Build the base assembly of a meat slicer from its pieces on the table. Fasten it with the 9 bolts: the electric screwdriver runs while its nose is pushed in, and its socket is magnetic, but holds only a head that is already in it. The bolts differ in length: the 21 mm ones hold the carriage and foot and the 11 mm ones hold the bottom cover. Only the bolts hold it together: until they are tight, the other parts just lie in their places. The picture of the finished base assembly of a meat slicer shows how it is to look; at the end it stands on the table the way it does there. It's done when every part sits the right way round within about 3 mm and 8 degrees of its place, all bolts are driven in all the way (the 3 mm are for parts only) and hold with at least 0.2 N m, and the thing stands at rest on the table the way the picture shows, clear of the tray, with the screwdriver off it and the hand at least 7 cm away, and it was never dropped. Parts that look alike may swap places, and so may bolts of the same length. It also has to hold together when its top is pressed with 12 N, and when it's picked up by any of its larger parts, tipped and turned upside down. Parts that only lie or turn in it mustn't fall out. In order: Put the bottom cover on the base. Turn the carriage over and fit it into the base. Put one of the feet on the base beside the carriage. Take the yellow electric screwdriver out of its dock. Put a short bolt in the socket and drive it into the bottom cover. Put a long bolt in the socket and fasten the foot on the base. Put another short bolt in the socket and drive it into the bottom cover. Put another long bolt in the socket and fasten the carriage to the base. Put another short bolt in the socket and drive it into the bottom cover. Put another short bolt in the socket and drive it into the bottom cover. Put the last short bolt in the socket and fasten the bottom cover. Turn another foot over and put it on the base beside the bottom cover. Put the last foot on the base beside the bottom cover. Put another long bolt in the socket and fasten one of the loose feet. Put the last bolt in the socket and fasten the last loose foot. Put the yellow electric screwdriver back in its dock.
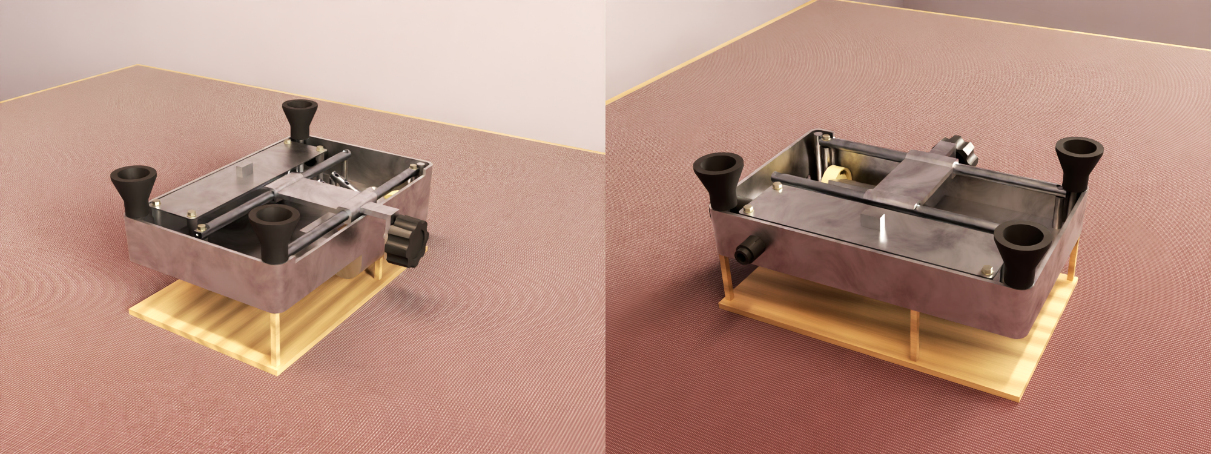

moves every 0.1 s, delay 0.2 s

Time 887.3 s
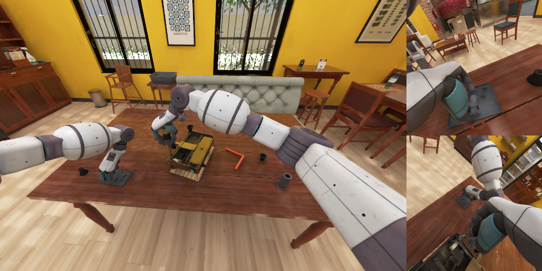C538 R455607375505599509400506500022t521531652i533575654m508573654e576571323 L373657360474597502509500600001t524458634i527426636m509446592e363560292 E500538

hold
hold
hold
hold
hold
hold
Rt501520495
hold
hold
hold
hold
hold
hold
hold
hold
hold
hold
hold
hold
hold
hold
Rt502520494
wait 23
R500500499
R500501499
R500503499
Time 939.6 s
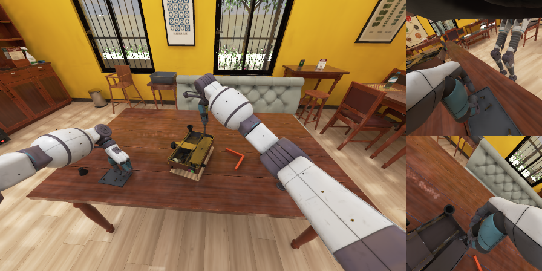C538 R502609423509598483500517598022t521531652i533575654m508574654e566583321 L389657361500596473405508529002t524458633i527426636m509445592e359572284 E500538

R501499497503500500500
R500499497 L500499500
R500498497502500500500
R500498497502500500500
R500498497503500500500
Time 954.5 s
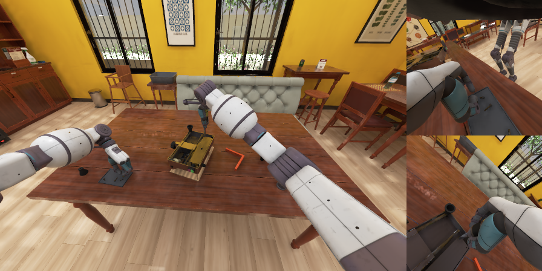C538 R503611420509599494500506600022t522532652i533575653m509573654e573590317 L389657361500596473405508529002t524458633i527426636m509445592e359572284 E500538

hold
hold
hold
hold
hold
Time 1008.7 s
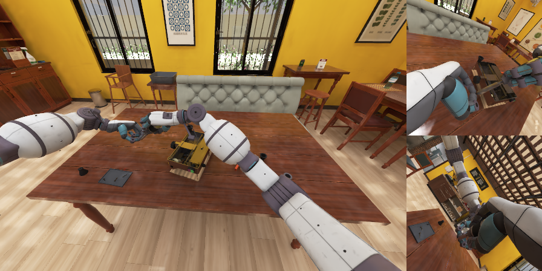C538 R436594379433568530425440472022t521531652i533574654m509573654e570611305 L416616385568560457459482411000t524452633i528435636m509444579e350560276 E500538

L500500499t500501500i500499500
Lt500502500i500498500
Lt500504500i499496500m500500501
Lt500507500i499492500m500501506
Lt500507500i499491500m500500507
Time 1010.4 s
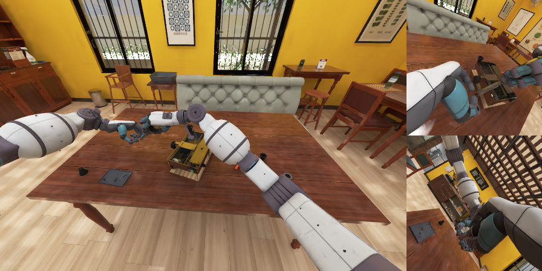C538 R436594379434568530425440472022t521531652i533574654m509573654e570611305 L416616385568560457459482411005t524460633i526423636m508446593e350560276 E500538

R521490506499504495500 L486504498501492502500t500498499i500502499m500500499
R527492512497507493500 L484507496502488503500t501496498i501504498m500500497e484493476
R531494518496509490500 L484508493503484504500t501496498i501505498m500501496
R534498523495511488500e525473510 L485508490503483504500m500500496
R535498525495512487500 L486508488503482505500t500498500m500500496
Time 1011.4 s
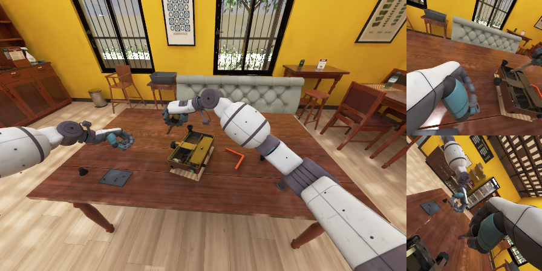C538 R463592395463587534408461501022t521531652i533574654m509573654e587594311 L403623381571569491502486401000t524457633i527426635m508446591e336553253 E500538

R537499520492511490500 L489507490501484505500e494485484
R534499517493510491500 L491506491501485504500
R534500516493510491500 L491506491500486504500
R536501516492511491500 L491509490499486505500
R537501516492511491500 L490508491500484505500
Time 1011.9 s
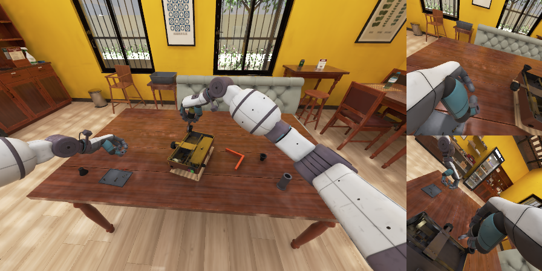C538 R483594406486595527405480524022t521531652i533574654m509573654e593583314 L396627377564575514532490406003t524458633i527425635m508445593e332547242 E500538

R539504516491511491500 L489508490500483505500
R539509515491511492500t502521494 L489508490499482505500
R535514513492509493500 L488508490498482506500
R527518510494507495500 L489509490498482506500
R517519506497505497500e504500499 L489509490498482506500e501501504
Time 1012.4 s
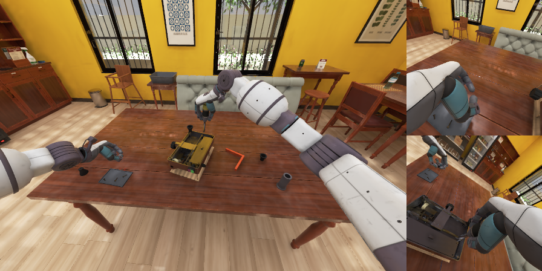C538 R504597414505599512410499543022t521531652i533574654m509573654e595575316 L391632372552580529558492419003t524458633i527425635m508445593e331548237 E500538

R508516503499503498500 L489509490498482505500
R502510500 L490508491497482505500
R499505499 L490510490497482505500
L490510490496481505500
R500500500 L490510490496481505500
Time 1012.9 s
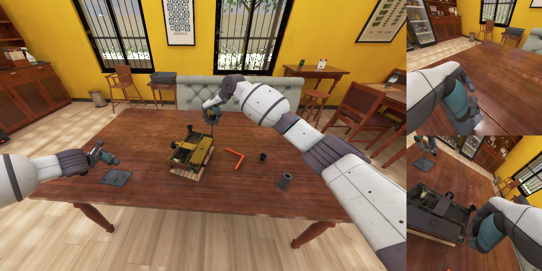C538 R512605416511599506414506550022t521531652i533574654m509573654e596575316 L384636367534585540581496441003t524458633i527425635m508445593e331549238 E500538

L490509490495482505500
L490510490495482505500e507503521
L490510490495482504500
L490510491494482504500
L490511490494482504500
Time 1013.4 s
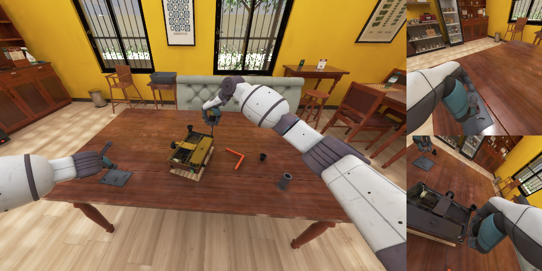C538 R512606416511599506414507550022t521531652i533574654m509573654e596575316 L378641362514589543595500470003t524458633i527425635m508445593e333552245 E500538

L491510490494481503500
L490510490493481503500
L491510491493482502500e510505522
L490510490493482502500
L490510490493482502500
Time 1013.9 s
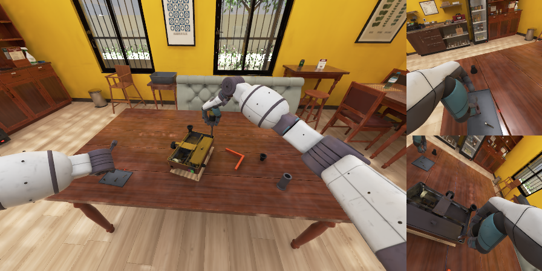C538 R512606416511599506414506550022t521531652i533574654m509573654e596576316 L372646357495593536600504505003t524458633i527425635m508445593e338555256 E500538

Rt503521494 L490511490493482502500
L491512492494484501500
L494515493495487500500
L496516495496491500500e507505512
L498513497
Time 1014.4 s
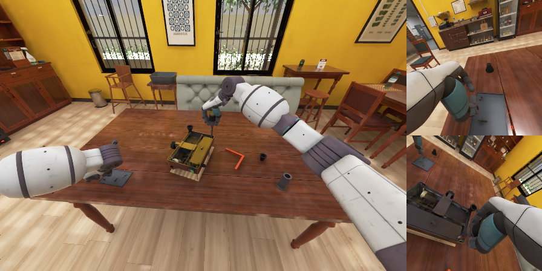C538 R512606416511599506414506550022t521531652i533575654m509573654e596576315 L366651352484596525595507532003t524458633i527425635m508445593e341558262 E500538

L499509499
hold
hold
hold
hold
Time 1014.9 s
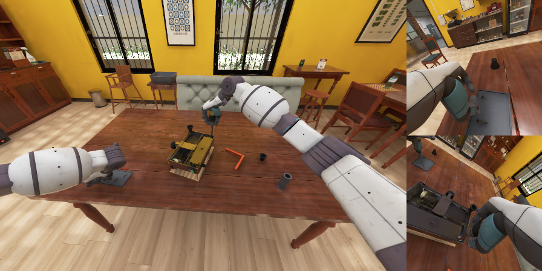C538 R512606416511599506414506550022t521531652i533575654m509573654e596575315 L365657350482596520592508539003t524458633i527425635m508445593e343560266 E500538

hold
hold
hold
hold
L500500500
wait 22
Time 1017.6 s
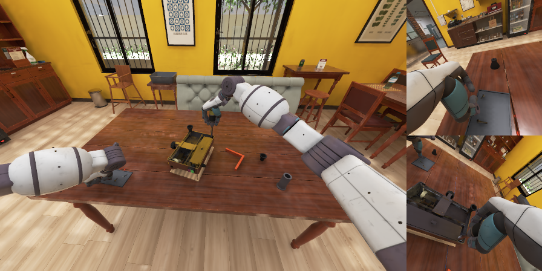C538 R512606416511599506414506550022t521531652i533575654m509573654e596575316 L365657351482596520592508539003t524458633i527425635m508445593e343560266 E500538

hold
hold
hold
hold
hold
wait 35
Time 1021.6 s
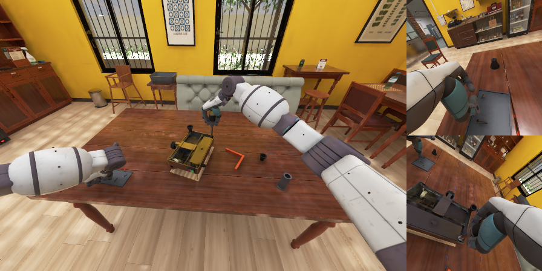C538 R512606416511599506414506550022t521531652i533575654m509573654e596575316 L365657351482596520592508539003t524458633i527425635m508445593e343560266 E500538

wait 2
R497500501498500498500
R493501502496500495500
R490502503495500492500
R490502503496500491500
R493502503497500494500
R497502501499500497500
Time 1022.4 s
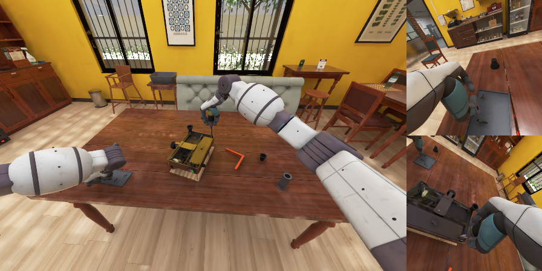C538 R511607417517599501414514550022t521531652i533575654m509573654e591573318 L365657351482596520592509539003t524458633i527425635m508445593e343560266 E500538

R501502500500500499500
R500500500
R498499501
R497499501
hold
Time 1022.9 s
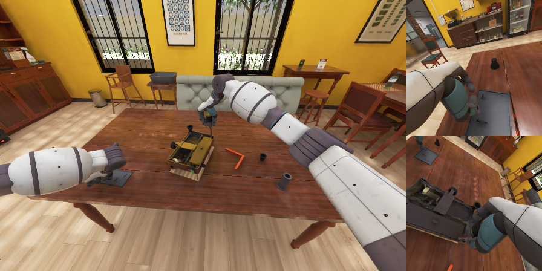C538 R509609418523597499415520549022t521531652i533575654m509573654e586571320 L365657351482596520592509539003t524458633i527425635m508445593e343560266 E500538

R501499499501500501500
R502498498501500502500
R503499498501500503500
R502498499501500503500
R502499499501500502500
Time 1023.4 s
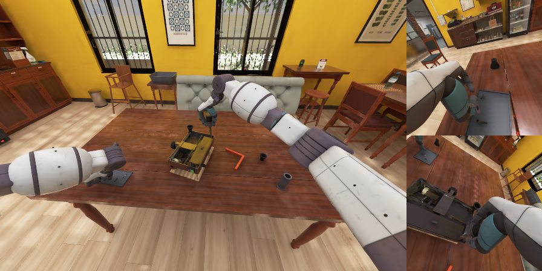C538 R509609418521598500415519549022t521531652i533574654m509573654e588572320 L365657351482596520592508539003t524458633i527425635m508445593e343560266 E500538

R502499498501500502500
R502499498501500502500
R502499498501500502500
R502499498501500503500
R502498498501500503500
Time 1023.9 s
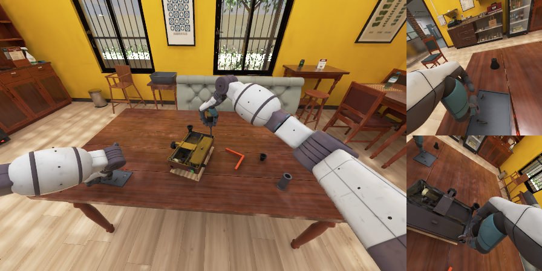C538 R510609417518598502414515549022t521531652i533574654m509573654e591574318 L365657351483596520592508539003t524458633i527425635m508445593e343560266 E500538

R502498498501500502500
R502498498501500502500
R502499498501500502500
R502499499501500503500
R502499499
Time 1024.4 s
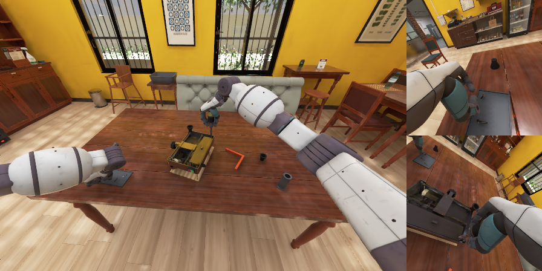C538 R511609416515599504414511550022t521531652i533574654m509573654e593575317 L365657351483596520592508539003t524458633i527425635m508445593e343560266 E500538

R502499498501500502500
R501498498501500502500
R501499499
R501500499
hold
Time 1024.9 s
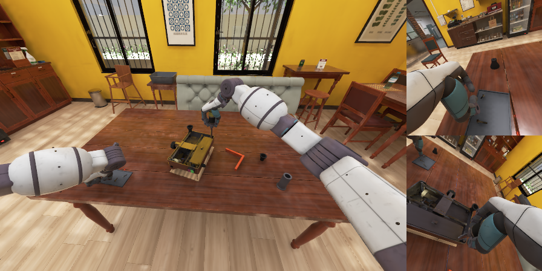C538 R512609416511599506414507550022t521531652i533574654m509573654e596577315 L365657351483596520592508539003t524458633i527425635m508445593e343560266 E500538

hold
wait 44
Rt504521494
hold
hold
R499499500
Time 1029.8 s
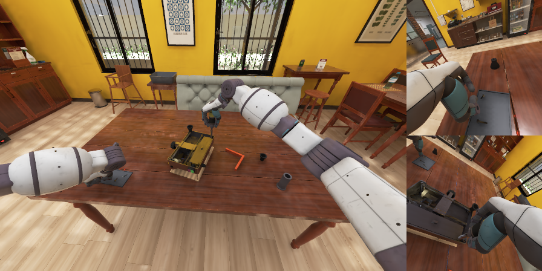C538 R512609416511599506414506550022t521531652i533575654m509573654e596577315 L365657351482596520592508539003t524458633i527425635m508445593e343560266 E500538

R499501500
R500502500
R500503500t503521495
R500502500
R500503499
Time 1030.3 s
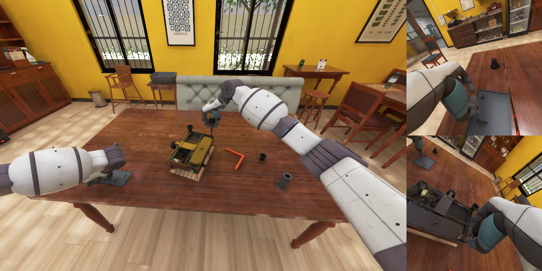C538 R512610416511599506414506550022t521531652i533574654m509573654e596578315 L365657351482596520592508539003t524458633i527425635m508445593e343560266 E500538

hold
R500503500
hold
R500503500
hold
R500503500
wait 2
R500504500
hold
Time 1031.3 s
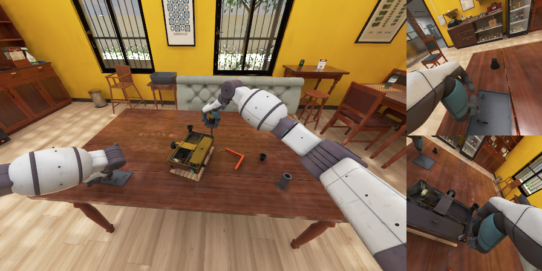C538 R512611416511599506414506550022t521531653i533574654m509573654e596578315 L365657351482596520592508539003t524458633i527425635m508445593e343560266 E500538

hold
hold
Rt504521494
R500504500
hold
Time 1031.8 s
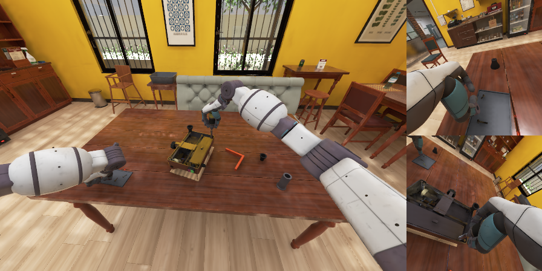C538 R512611416511599506414506550022t521531653i533574654m509573654e596578315 L365657351482596520592508539003t524458633i527425635m508445593e343560266 E500538

hold
R500504500
hold
R500504500
R500504500
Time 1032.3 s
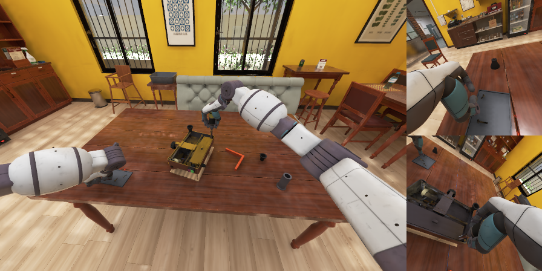C538 R512611416511599506414506550022t521531652i533574654m509573654e596578315 L365657351482596520592508539003t524458633i527425635m508445593e343560266 E500538

hold
R500504500
hold
R500504500
hold
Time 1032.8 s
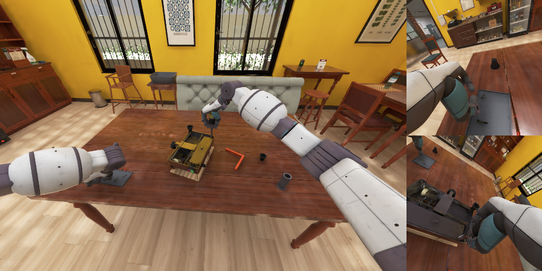C538 R512611416511599506414506550022t521531652i533574654m509573654e596578315 L365657351482596520592508539003t524458633i527425635m508445593e343560266 E500538

R500504500
hold
hold
R500504500
hold
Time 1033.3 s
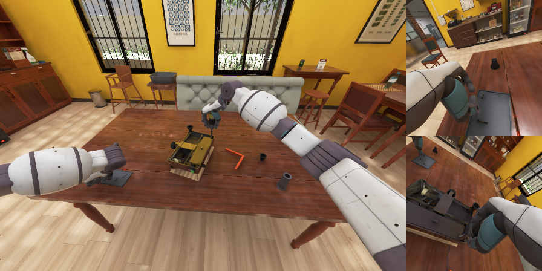C538 R512612416511599506414506550022t521531652i533574654m509573654e596579315 L365657351482596520592508539003t524458633i527425635m508445593e343560266 E500538

hold
hold
hold
hold
hold
